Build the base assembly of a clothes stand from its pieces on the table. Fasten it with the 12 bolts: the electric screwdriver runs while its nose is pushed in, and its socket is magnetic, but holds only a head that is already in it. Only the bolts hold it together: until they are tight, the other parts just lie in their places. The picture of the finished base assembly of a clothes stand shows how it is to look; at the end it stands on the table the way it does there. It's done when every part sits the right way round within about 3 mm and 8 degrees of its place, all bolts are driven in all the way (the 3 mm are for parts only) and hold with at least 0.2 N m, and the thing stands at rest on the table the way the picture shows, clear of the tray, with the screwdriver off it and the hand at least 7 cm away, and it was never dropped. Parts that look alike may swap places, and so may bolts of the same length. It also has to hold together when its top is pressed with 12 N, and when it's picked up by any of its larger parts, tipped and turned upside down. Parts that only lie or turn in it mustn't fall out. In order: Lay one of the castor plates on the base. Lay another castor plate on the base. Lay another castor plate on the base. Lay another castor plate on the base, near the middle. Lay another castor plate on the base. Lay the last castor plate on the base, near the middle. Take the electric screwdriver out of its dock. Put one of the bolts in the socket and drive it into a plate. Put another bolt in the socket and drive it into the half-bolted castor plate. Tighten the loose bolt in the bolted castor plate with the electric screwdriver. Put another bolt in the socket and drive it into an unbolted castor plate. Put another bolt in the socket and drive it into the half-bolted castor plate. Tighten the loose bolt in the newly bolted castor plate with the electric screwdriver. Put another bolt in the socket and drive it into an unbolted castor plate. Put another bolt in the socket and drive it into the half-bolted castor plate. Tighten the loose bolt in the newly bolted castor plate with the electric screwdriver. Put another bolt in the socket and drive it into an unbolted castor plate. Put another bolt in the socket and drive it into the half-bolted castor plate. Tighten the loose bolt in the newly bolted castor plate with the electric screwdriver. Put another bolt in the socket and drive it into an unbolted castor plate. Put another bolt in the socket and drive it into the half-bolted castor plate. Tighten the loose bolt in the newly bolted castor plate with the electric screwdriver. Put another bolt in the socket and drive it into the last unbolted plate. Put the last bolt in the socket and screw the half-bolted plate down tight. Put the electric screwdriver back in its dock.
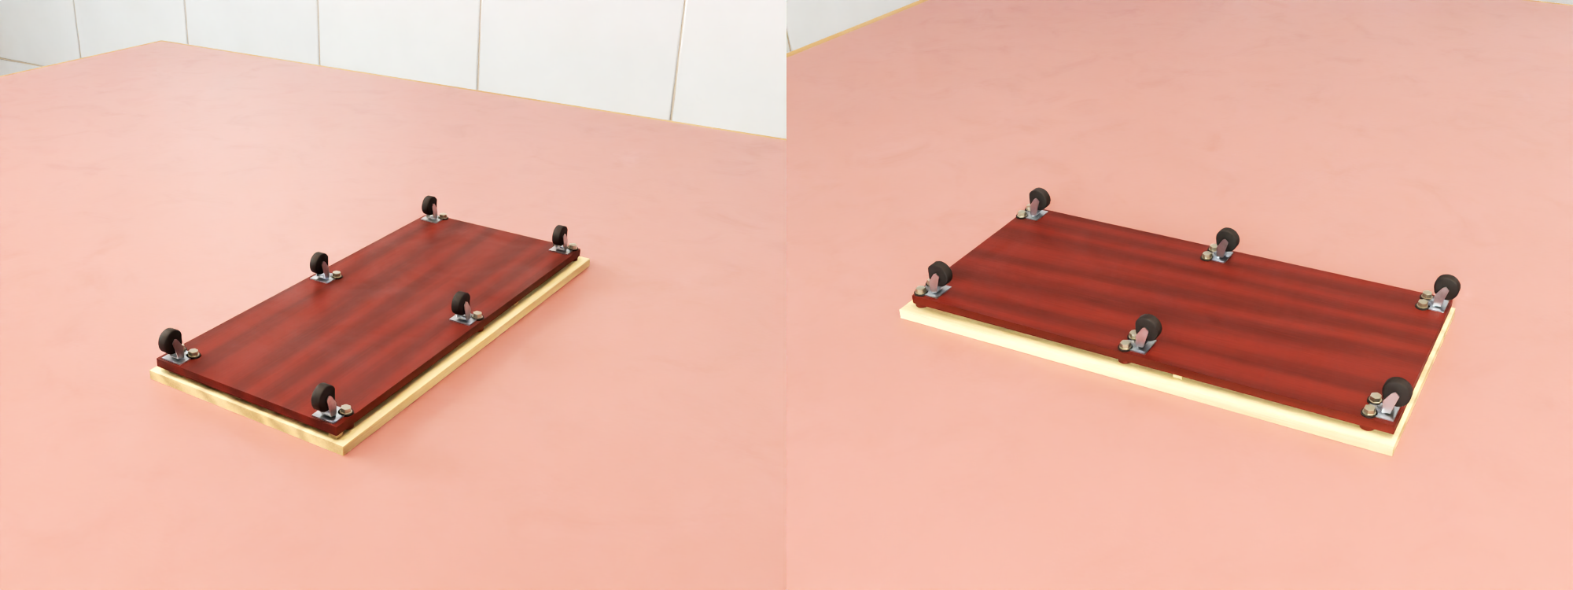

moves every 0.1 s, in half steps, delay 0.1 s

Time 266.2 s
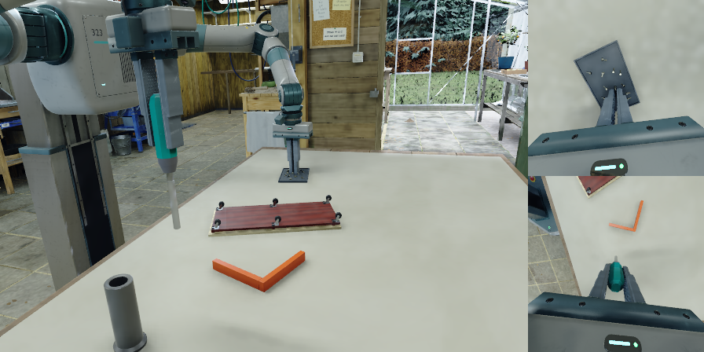C518 R465533379500600500582500442028e384489364 L523602562502600505408500540006e500488627

L499504502
L498498501
hold
hold
hold
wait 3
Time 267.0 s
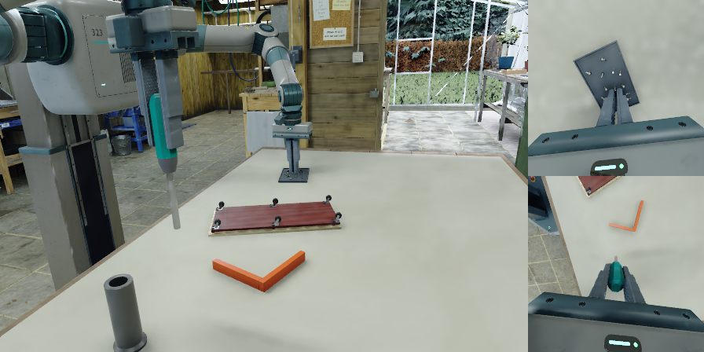C518 R465533379500600500582500442028e384489364 L522602562502600505408500540006e500488627

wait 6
L499500502498500499503
L499500502498500499503
hold
L498498501500500500500
hold
hold
L499498502500500500492
